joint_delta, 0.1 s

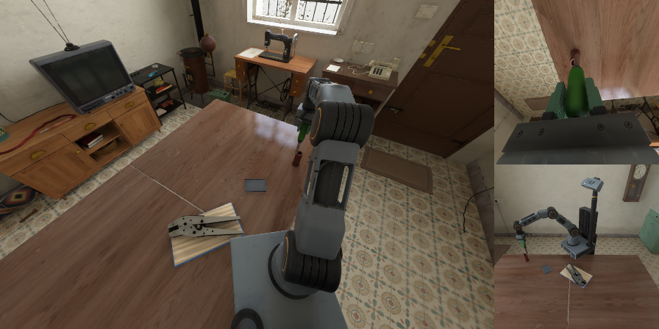R joints 20 36 74 0 70 18, 572 -183 288, -1 -1 -100, 61 79 -2, 31. Torso joints 518. Base. Camera 15 156 779, 61 -8 -78, -13 -99 0

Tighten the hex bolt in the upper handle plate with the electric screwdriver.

R464427612500460492469 B500500500
